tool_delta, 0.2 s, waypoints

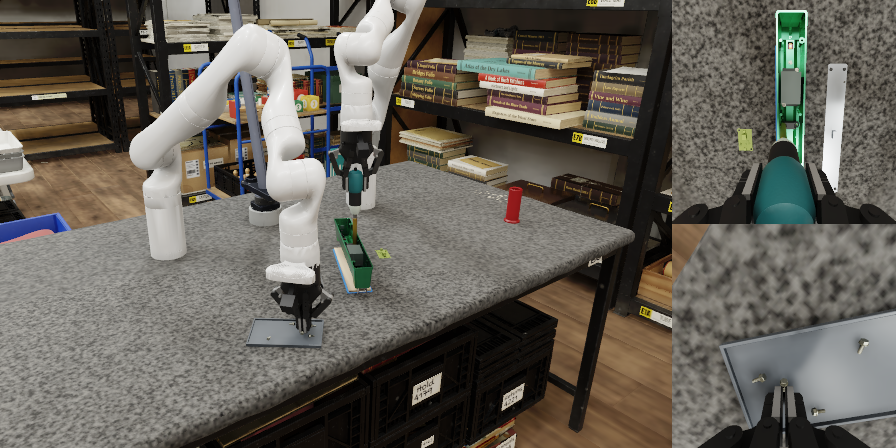R -61 599 970, 3 99 10, -97 0 23, 2. L 50 405 1292, 0 100 0, -99 0 -15, 37. Camera 628, 0 37 93, 100 -1 0

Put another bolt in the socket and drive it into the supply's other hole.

R500501503500500500498 L500500500500499499490
